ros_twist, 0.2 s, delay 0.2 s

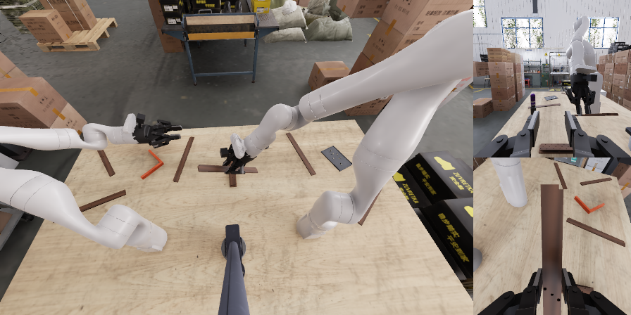R 277 2 209, 0 57 -82, 97 19 13, 27. L 399 205 299, 0 -100 0, -100 0 0, 38. Camera -89 -5 814, 56 -4 -83, -7 -100 0

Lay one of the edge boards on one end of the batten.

right_twist: {linear: {x: 0.077, y: -0.024, z: 0.098}, angular: {x: 0.60, y: 0.10, z: -0.12}}
right_gripper: {position: 0.018}
left_twist: {linear: {x: 0.001, y: -0.117, z: -0.001}, angular: {x: 0.00, y: 0.00, z: 0.00}}
left_gripper: {position: 0.038}
